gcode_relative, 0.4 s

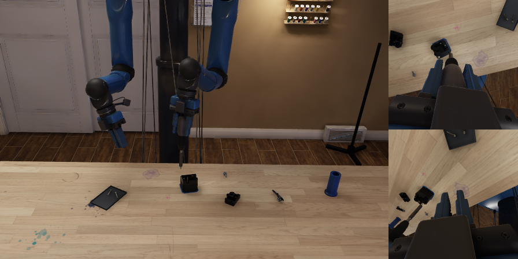R 440 -179 167, 18 36 -92, -56 -73 -39, 14. L 467 45 242, 20 -11 -97, -40 -92 2, 37. Base. Camera 1616 54 877, -88 3 -48, 2 100 3

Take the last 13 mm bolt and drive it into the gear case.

T1 G91 G1 X-3.6 Y-30.0 Z21.6 A-19.7 B-1.6 C15.9 S13.7
T2 G91 G1 X1.4 Y2.6 Z-18.5 A1.2 B0.7 C0.4 S0.0
